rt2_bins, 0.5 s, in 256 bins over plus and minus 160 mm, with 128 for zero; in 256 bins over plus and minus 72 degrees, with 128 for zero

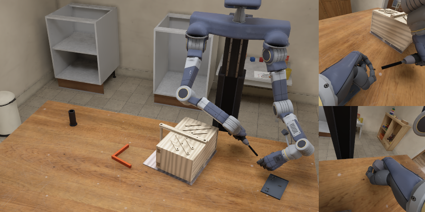R 287 69 65, -22 -21 -95, -79 62 4, 0, tips 35 64 103, 20 38 67, 5 37 67, -9 33 63, -22 31 61. L 444 231 68, -50 -44 -75, -74 67 10, 0, tips 18 -39 106, 20 -51 108, 7 -45 64, -10 -42 57, -21 -41 52. Base. Camera 1864 80 1230, -81 -23 -53, -28 96 2

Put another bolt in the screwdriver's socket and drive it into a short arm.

0 133 134 125 128 128 128 255 128 128 128 128 128 128 128 128 128 128 128 128 128 128 128 128 126 126 125 119 125 255 128 128 128 128 128 128 128 128 128 128 128 128 128 128 128 128 128 128
